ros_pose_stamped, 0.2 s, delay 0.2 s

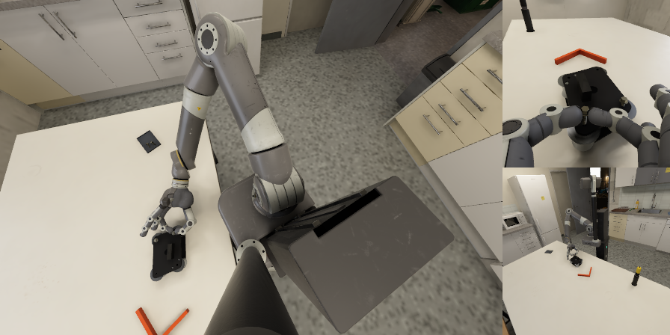R 144 379 77, -72 58 -38, 63 78 0, 7, tips 0 -17 158, 30 95 176, 0 13 160, -30 94 176. Base. Head -30 68. Camera -11 128 757, 32 -19 -93, -50 -87 0
pose: {position: {x: 0.1439, y: 0.3790, z: 0.0772}, orientation: {x: -0.276, y: -0.782, z: -0.186, w: 0.527}}
gripper: {position: 0.0066}
thumb: {thumb_x: 0.0000, thumb_y: -0.0173, thumb_z: 0.1578}
index: {index_x: 0.0303, index_y: 0.0947, index_z: 0.1765}
middle: {middle_x: 0.0000, middle_y: 0.0125, middle_z: 0.1603}
ring: {ring_x: -0.0303, ring_y: 0.0943, ring_z: 0.1761}
base: {forward: 0.0000, left: 0.0000, turn_left: 0.000}
head: {pan: -0.524, tilt: 1.188}

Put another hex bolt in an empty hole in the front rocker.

pose: {position: {x: 0.1439, y: 0.3791, z: 0.0719}, orientation: {x: -0.276, y: -0.782, z: -0.186, w: 0.527}}
gripper: {position: 0.0000}
thumb: {thumb_x: 0.0000, thumb_y: -0.0127, thumb_z: 0.1556}
index: {index_x: 0.0303, index_y: 0.0944, index_z: 0.1766}
middle: {middle_x: 0.0000, middle_y: 0.0047, middle_z: 0.1562}
ring: {ring_x: -0.0303, ring_y: 0.0950, ring_z: 0.1762}
base: {forward: 0.0001, left: 0.0000, turn_left: 0.000}
